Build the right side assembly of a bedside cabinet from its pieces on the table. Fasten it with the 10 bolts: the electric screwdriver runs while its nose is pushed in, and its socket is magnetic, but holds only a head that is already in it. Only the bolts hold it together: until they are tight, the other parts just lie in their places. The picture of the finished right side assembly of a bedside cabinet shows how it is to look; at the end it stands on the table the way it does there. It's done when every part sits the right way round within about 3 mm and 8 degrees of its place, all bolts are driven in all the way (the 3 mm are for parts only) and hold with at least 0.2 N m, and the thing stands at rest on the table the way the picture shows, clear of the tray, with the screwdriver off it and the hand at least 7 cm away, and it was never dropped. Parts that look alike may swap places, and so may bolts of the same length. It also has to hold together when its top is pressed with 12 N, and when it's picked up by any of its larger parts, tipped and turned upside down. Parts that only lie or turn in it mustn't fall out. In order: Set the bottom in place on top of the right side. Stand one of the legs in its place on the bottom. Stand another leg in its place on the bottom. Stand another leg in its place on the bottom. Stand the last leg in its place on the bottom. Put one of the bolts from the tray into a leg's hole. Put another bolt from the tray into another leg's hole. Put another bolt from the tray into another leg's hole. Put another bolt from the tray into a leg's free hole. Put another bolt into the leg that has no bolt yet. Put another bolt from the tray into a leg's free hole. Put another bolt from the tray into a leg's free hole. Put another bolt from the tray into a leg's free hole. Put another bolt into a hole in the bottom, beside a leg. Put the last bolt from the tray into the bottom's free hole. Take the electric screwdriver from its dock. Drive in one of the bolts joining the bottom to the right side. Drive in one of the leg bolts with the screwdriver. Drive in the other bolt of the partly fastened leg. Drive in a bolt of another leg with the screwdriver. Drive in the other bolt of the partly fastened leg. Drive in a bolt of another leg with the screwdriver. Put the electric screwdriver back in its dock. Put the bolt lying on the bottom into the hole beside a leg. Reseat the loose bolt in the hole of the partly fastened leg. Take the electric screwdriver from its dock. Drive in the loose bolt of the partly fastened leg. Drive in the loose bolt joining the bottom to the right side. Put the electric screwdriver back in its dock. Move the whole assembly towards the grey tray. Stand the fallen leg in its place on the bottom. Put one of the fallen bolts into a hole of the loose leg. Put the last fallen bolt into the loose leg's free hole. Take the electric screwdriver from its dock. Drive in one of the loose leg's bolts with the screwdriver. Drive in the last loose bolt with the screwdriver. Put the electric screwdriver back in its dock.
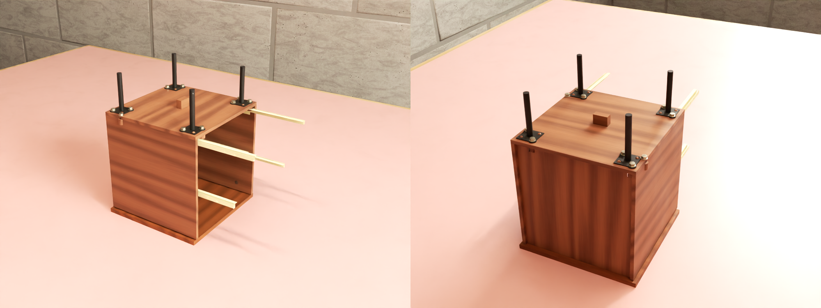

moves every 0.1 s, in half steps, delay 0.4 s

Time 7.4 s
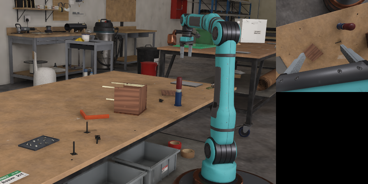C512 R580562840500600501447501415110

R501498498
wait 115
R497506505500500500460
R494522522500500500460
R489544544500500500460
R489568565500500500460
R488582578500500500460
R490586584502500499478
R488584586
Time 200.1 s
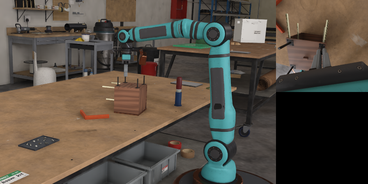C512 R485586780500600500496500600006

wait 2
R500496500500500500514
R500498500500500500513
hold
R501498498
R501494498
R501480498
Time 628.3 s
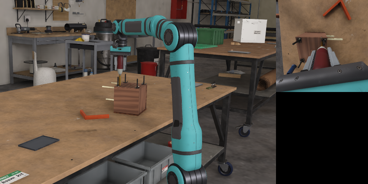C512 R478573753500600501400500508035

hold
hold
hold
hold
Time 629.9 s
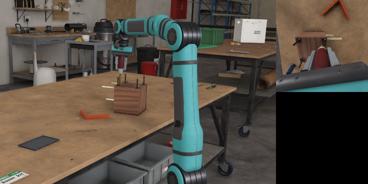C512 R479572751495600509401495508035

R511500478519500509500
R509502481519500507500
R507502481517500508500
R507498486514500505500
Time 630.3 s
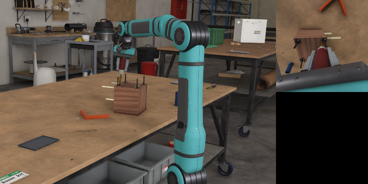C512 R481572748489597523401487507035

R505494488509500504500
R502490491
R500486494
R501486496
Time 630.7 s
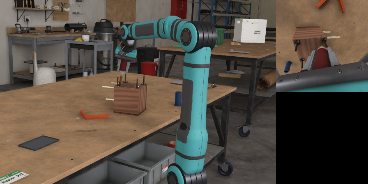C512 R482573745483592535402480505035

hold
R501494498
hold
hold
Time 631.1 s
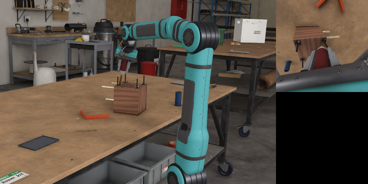C512 R482572744482591537402479504035

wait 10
R502490501496500499500
R504476507486500493500
R503470510476502488500
R496474501471502485500
R484484494469500484500
R471486493469500486500
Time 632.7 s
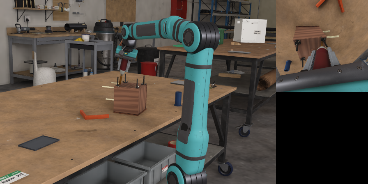C512 R482571744482591537402479505035

R459482503469500484500
R455480518469500484500
R459476526474500486500
R472476528483500492500
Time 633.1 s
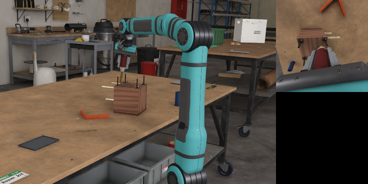C512 R482568745490597522401488508035

R487478520
hold
R501490502
hold
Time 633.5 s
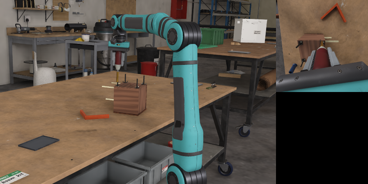C512 R475565748499600504400498509035

hold
hold
hold
hold
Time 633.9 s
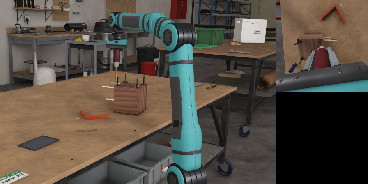C512 R473563751500600501400500509035

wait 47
R501504498
R503516495499498498500
R507526494502498501500
R509526489506498509500
R515520486515500517500
R519510480521500523500
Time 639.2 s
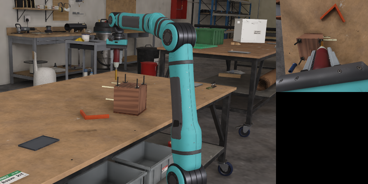C512 R473564751500600501400500509035

R525506477524502527500
R526504474526500528500
R526506474527500530500
R524508475527500530500
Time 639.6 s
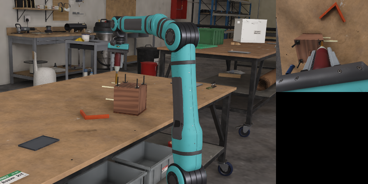C512 R475569750494600506401494508035

R521508480521500525500
R513506488
hold
R498502501
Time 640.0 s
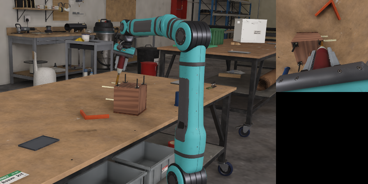C512 R479571746478595521403477506035

R498502501504496499500
R499504498505490496500
R499504498509478494500
R501504498508468490500
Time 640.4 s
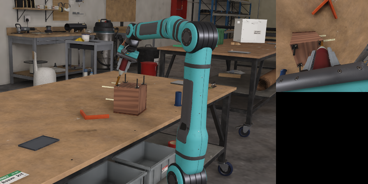C512 R480572744470591528405468504035

R500502500509460487500
R498502501508458485500
R496502501508460483500
R496502501506464484500
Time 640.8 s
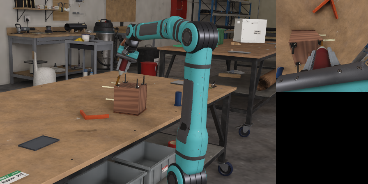C512 R480572744470591529405470495035

R496502501499482488500
R494500502490506494500
R494500502485528500500
R496502501483540507500
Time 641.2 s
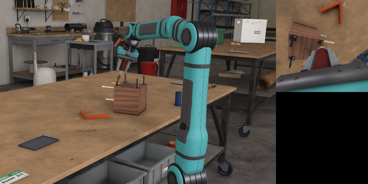C512 R480572745471592528407479471035

R498502499486544510500
R498502499487544512500
R499502498486544510500
R499502498488544508500
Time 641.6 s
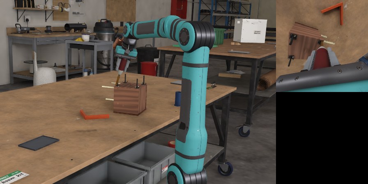C512 R479572745475594525405481476035

R499502498488544509500
R501502498488544509500
R501502498486544510500
R499502498486544510500
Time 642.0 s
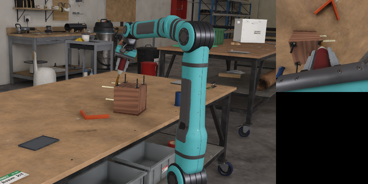C512 R479572745474594524404473503035

R499502498486544510500
R501502502488544509500
R501500502491530505500
R499498502493510496500
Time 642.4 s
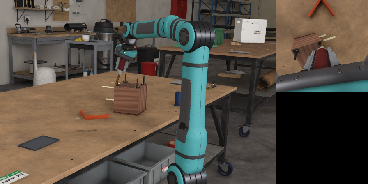C512 R479572745475594524410468529035

R495496504494488487500
R491496506495476483500
R489496507495468481500
R490494509494466479500
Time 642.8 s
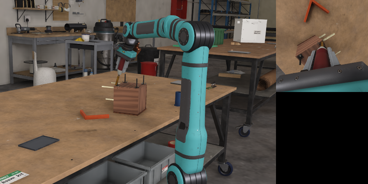C512 R479572745475594523420466550035

R490496509492466477500
R490496509490466478500
R487498512488468478500
R487498512486468479500
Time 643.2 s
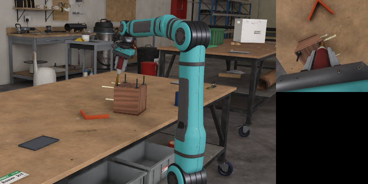C512 R477571747481597517411476539035

R487500512487472481500
R488498509487476483500
R491498506491484488500
hold
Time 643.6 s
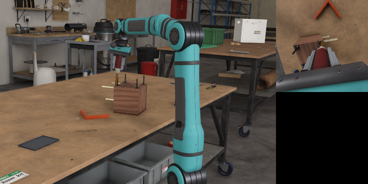C512 R475571749491599509403489522035

hold
hold
hold
hold
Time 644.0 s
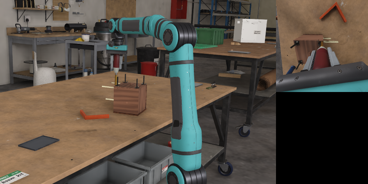C512 R473571751500600500400499509035

hold
hold
hold
hold
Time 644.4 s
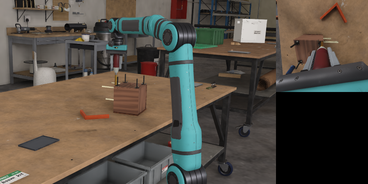C512 R473571751500600500400500509035

hold
hold
hold
hold
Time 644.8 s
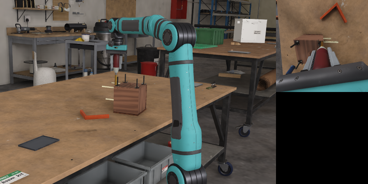C512 R473571751500600500400500509035

hold
hold
hold
R499502498
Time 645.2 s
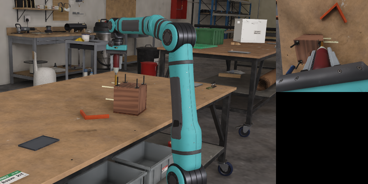C512 R473571751500600500400500509035

R499504498
R499506498
hold
R499506498
